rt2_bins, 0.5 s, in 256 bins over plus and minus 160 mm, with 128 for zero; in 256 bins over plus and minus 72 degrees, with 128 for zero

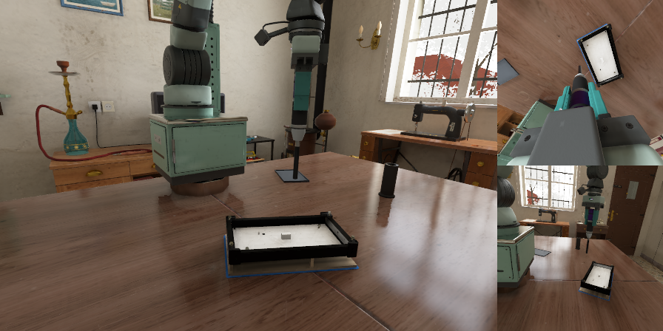R 383 74 290, 0 0 -100, 76 -65 0, 32. Camera 793 -322 307, -81 53 -27, 54 84 2

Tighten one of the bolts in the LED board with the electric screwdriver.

0 154 43 104 128 129 150 195
